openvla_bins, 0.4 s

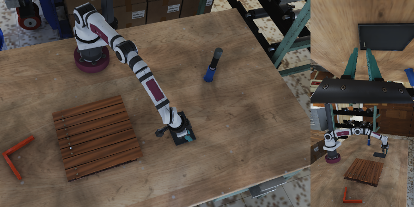R 142 137 1302, 37 39 84, -24 -84 49, 22. Camera 1210, 8 -52 -85

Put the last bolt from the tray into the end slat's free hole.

136 127 139 129 127 126 71
